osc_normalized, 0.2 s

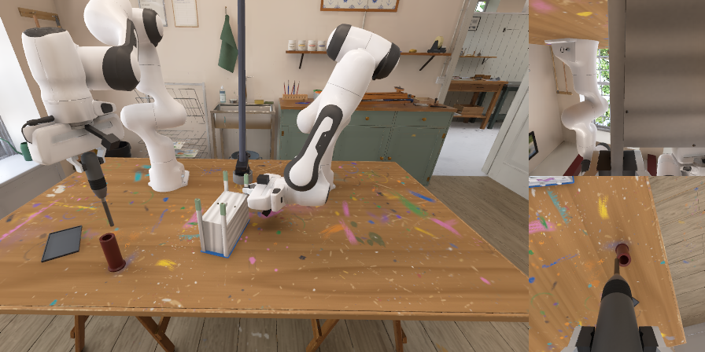R 554 -321 338, 0 1 -100, 94 -35 0, 35. L 332 48 144, -27 -96 -9, 96 -27 0, 8. Camera 1107 108 591, -89 0 -45, -1 100 1

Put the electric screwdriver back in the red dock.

[0.050, -0.069, -0.051, 0.000, 0.000, 0.000, 1.00, 0.000, 0.000, 0.000, 0.000, 0.000, 0.000, 0.99]
